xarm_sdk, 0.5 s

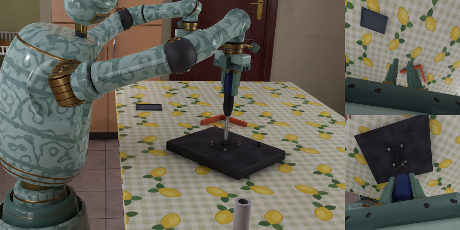R 614 -128 234, 0 0 -100, 56 -83 0, 31. L 570 379 232, 0 0 -100, 100 4 0, 20. Base. Camera 211 -1537 617, 15 94 -31, 99 -14 4
right.set_servo_cartesian([614.0, -127.5, 234.3, -180.0, 0.2, 34.4])
right.set_gripper_position(239)
left.set_servo_cartesian([570.0, 379.1, 232.0, 179.9, 0.0, 92.2])
left.set_gripper_position(153)
base.move(0.0, 0.0, 0.0)

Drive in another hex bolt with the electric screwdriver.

right.set_servo_cartesian([626.1, -63.6, 230.8, -180.1, 0.2, 34.4])
right.set_gripper_position(165)
left.set_servo_cartesian([570.1, 379.6, 231.4, 179.9, 0.0, 92.2])
